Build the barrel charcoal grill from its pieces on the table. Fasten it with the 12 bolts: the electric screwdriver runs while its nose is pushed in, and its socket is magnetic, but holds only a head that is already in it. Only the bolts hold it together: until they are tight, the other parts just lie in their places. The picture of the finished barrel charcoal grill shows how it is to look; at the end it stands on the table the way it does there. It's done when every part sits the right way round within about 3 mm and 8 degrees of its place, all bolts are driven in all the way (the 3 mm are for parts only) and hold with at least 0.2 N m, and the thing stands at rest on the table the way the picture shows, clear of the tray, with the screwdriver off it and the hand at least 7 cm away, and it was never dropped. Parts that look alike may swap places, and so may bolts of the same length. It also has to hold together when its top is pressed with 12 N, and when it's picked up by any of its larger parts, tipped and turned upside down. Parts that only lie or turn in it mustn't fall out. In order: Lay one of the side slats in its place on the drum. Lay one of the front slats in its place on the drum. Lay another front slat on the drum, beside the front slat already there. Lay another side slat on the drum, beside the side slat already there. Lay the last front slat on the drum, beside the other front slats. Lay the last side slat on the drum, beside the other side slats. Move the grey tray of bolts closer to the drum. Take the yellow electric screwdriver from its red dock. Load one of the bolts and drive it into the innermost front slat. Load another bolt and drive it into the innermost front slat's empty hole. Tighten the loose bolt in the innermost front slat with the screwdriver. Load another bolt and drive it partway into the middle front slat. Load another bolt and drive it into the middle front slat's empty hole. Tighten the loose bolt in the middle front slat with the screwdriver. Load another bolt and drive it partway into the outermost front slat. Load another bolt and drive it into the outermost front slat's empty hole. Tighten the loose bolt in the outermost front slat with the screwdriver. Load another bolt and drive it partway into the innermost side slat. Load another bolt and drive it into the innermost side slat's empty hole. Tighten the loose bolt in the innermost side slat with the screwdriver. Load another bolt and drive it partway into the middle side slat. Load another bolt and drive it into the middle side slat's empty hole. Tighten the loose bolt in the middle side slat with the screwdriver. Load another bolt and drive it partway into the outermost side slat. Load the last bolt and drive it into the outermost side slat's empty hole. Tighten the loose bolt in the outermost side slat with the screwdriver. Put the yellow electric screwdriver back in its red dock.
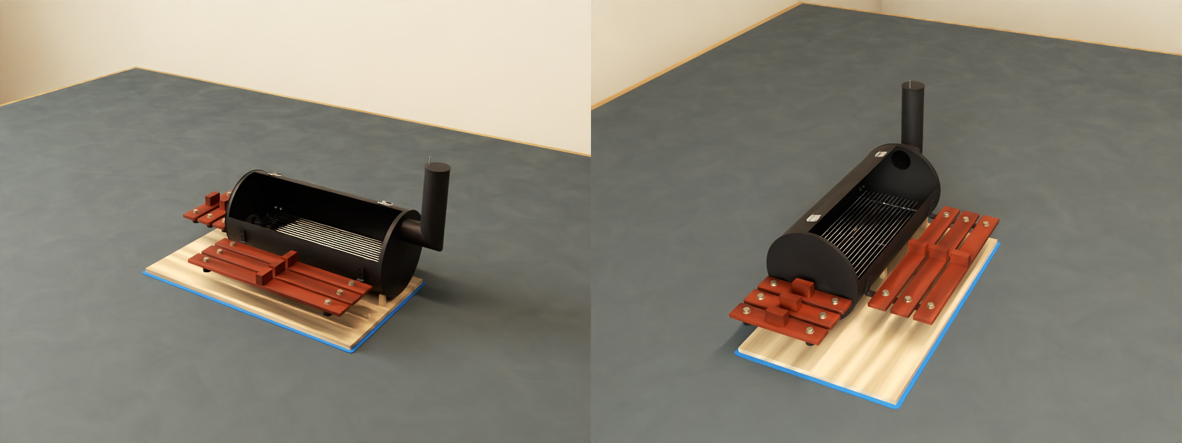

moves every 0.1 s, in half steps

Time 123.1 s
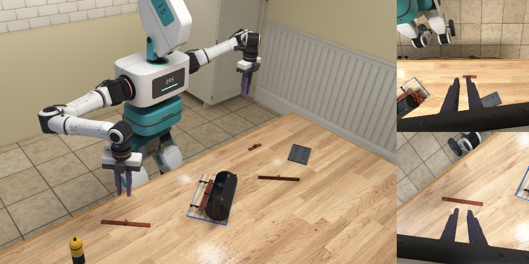C534 R448738494500600500600500494022e381684527 L568706640500600499565501576018e569663711

R494560499
R496560500
R498560502
R500560502
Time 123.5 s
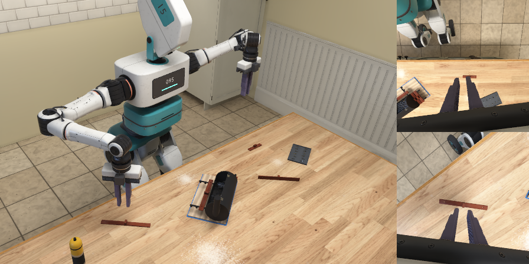C534 R447752494499600500600501494022e379686528 L568706640500600499565501576018e569663711

R500560500
R498560498
R500554498
R500544500
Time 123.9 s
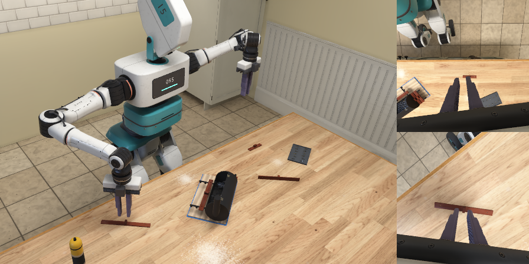C534 R446765494499600500600501494022e380688528 L568706640500600499565501576018e569663711

R500526502
hold
R500500500
hold
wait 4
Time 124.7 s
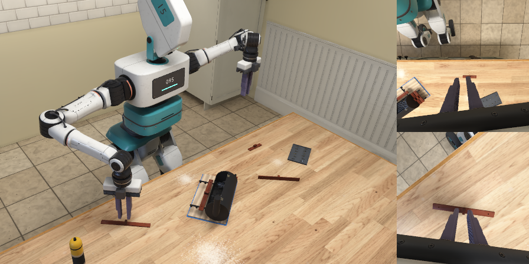C534 R447768494500600500600500494022e380688527 L568706640500600499565501576018e569663711

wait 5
R500502500
R502512502
R504524502
R504530502
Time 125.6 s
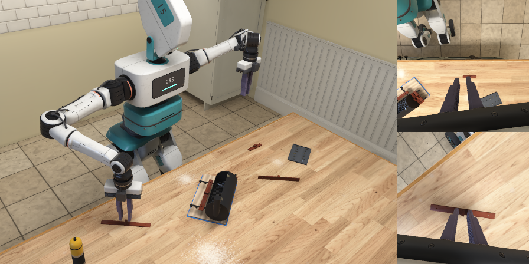C534 R447772494499600500600501494022e381689527 L568706640500600499565501576018e569663711

R502528502
R500516500
R500506500
hold
R500500500500500500478
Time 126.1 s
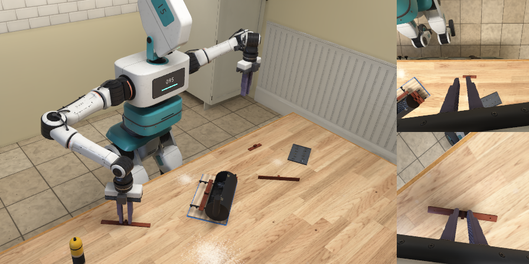C534 R447775495499600500600500494022e381689527 L568706640500600499565501576018e569663711

hold
hold
hold
hold
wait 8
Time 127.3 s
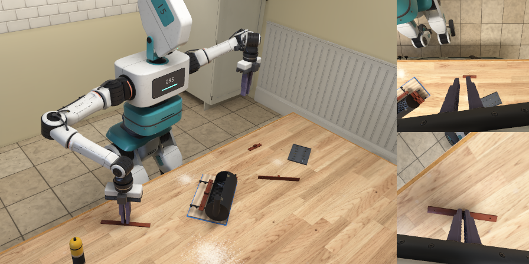C534 R447775495499600500600501494007e381689527 L568706640500600499565501576018e569663711

R500490500500498500500
R502474500
R513454507500492500500
R530440519500478500500e511482495
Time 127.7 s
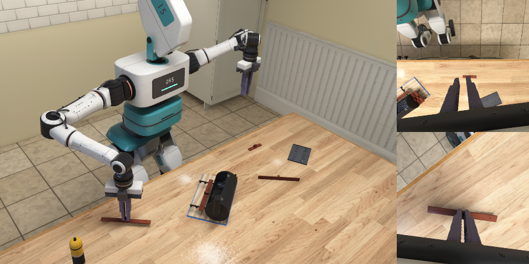C534 R448771495500600500600500496007e381688527 L568706640500600499565501576018e569663711

R546438527500468500500
R554448530502466502500
R558460529502466502500
R562466531500464500500e544478481
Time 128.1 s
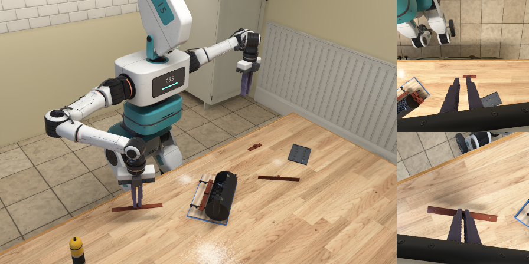C534 R460757501499600500597501522007e388685523 L568706640500600499565501576018e569662711

R562474533500464498500
R563484535500464500500
R565494535500464500500
R569496534502466500500e561482487
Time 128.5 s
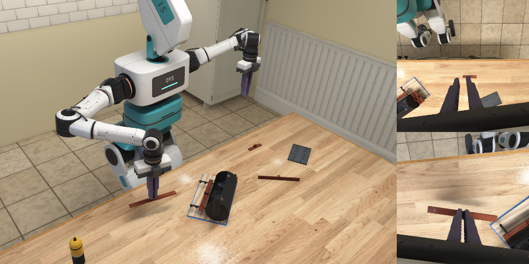C534 R474753509499600499587501549007e399681519 L568706640500600499565501576018e569662712

R569498534502466498500
R568498532500464498500
R567500536500464500500
R569502538500464500500
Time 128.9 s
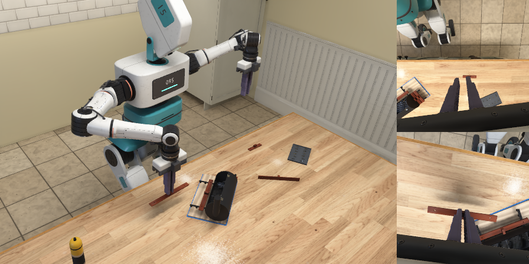C534 R489753517499600500571501570007e414678517 L568705640500600499565500576018e569663711

R569502536500464498500
R568502532500464498500
R568506532500466498500
R571508534500466500500e572496510
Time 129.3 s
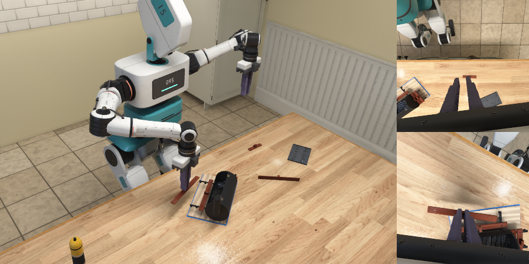C534 R504754524500600500549500587007e430678517 L568706640500600500565500576018e569663711

R569510534500466500500
R562514531500466498500
R545522523500474498500
R522528512500488498500
